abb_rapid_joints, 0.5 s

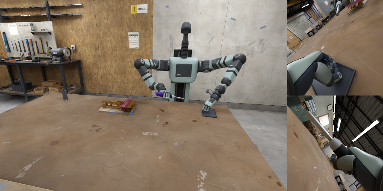R joints 108 39 23 123 -60 54 -114, 555 -148 94, 72 5 -69, 64 34 69, 0, tips 29 53 87, 17 30 59, 5 30 58, -8 27 53. L joints 121 42 25 114 1 0 -59, 469 145 0, -12 -24 -96, -80 60 -5, 0, tips 15 -32 89, 17 -43 91, 6 -37 58, -8 -34 52. Torso joints 610. Base. Camera 1618 -159 526, -93 -14 -34, -14 99 0
T_ROB_R: MoveAbsJ [108.1,39.3,23.3,122.7,-60.1,53.9,-114.2], vmax, fine, tool0;
T_ROB_R: g_MoveTo 0.0;
T_ROB_R: Set_thumb [29.4,53.3,86.6];
T_ROB_R: Set_index [16.6,30.4,58.6];
T_ROB_R: Set_middle [4.5,29.7,58.2];
T_ROB_R: Set_ring [-7.8,26.9,53.1];
T_ROB_L: MoveAbsJ [121.2,42.4,24.7,114.4,0.6,0.3,-59.4], vmax, fine, tool0;
T_ROB_L: g_MoveTo 0.0;
T_ROB_L: Set_thumb [15.2,-32.1,89.4];
T_ROB_L: Set_index [16.8,-43.2,90.7];
T_ROB_L: Set_middle [5.7,-36.9,58.3];
T_ROB_L: Set_ring [-8.1,-33.7,52.2];
Set_torso [609.8];
Set_base [0.0,0.0,0.0];

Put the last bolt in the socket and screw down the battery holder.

T_ROB_R: MoveAbsJ [108.4,39.4,23.2,122.9,-59.6,54.0,-113.7], vmax, fine, tool0;
T_ROB_R: Set_thumb [28.5,55.3,85.6];
T_ROB_R: Set_index [17.6,37.6,46.8];
T_ROB_R: Set_middle [4.6,37.6,48.1];
T_ROB_R: Set_ring [-7.9,35.9,46.1];
T_ROB_L: MoveAbsJ [124.7,41.0,22.2,114.1,-0.8,-3.4,-59.3], vmax, fine, tool0;
T_ROB_L: Set_thumb [15.7,-35.5,87.8];
T_ROB_L: Set_index [17.1,-40.0,88.6];
T_ROB_L: Set_middle [5.7,-37.0,54.1];
T_ROB_L: Set_ring [-8.1,-33.7,48.3];
Set_base [0.0,0.2,0.0];
